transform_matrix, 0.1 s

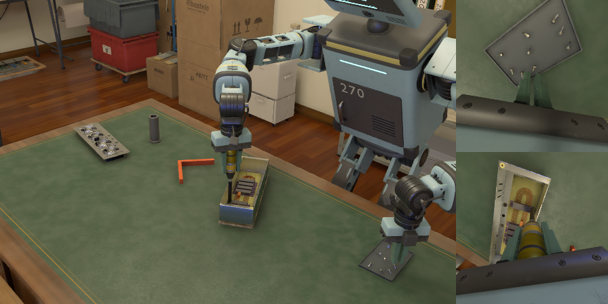R 618 -132 149, 0 0 -100, 89 -46 0, 33. L 497 378 42, 0 -1 -100, -75 66 -1, 8. Base. Camera 1550 775 918, -62 -62 -48, -71 70 2
right matrix: 0.461 0.887 -0.004 0.618 0.887 -0.461 0.001 -0.132 -0.001 -0.004 -1.000 0.149; gripper: 0.033
left matrix: -0.659 -0.752 0.002 0.497 -0.752 0.659 -0.007 0.378 0.004 -0.006 -1.000 0.042; gripper: 0.008
base: 0.000 0.000 0.000

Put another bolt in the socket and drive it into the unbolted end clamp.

right matrix: 0.461 0.888 -0.003 0.618 0.888 -0.461 0.000 -0.132 -0.002 -0.003 -1.000 0.149; gripper: 0.000
left matrix: -0.659 -0.752 0.001 0.497 -0.752 0.659 -0.007 0.379 0.004 -0.006 -1.000 0.042; gripper: 0.018
